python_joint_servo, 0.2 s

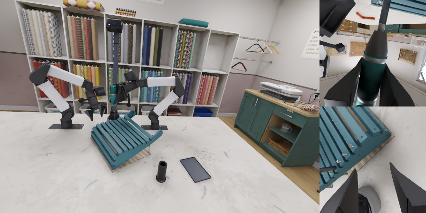R joints 115 -27 143 53 128 -65, 113 -95 102, 49 39 -78, 6 -91 -42, 62. L joints 101 -38 137 15 139 14, 124 11 218, 61 -74 -26, 78 62 6, 37. Camera 990 135 556, -91 18 -37, 15 98 11
right.servo_j([2.013, -0.467, 2.493, 0.933, 2.227, -1.138])
right.gripper.move(0.062)
left.servo_j([1.770, -0.661, 2.385, 0.258, 2.419, 0.251])
left.gripper.move(0.037)

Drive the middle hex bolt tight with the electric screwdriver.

left.gripper.move(0.027)
